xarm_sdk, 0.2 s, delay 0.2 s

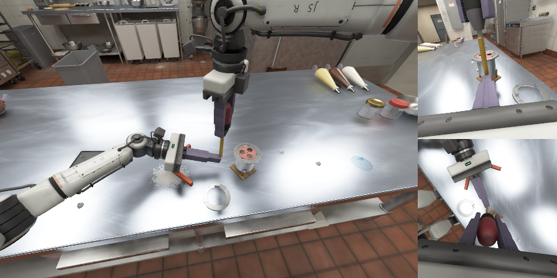R 489 -40 203, 0 0 -100, 86 -50 0, 36. L 489 -28 65, 0 -97 -26, -100 0 1, 0. Base. Head 0 45. Camera 151 0 497, 71 0 -71, 0 -100 0
right.set_servo_cartesian([489.0, -40.2, 203.1, 180.0, 0.0, 59.9])
right.set_gripper_position(237)
left.set_servo_cartesian([489.1, -28.4, 64.7, 178.6, -75.1, -88.7])
left.set_gripper_position(0)
base.move(0.0, 0.0, 0.0)
head.move(-0.1, 45.0)

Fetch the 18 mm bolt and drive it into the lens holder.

right.set_servo_cartesian([489.2, -40.2, 203.8, 179.8, -0.1, 59.9])
right.set_gripper_position(170)
left.set_servo_cartesian([488.7, -28.6, 64.9, 178.6, -75.2, -88.8])
left.set_gripper_position(1)
head.move(0.0, 45.0)
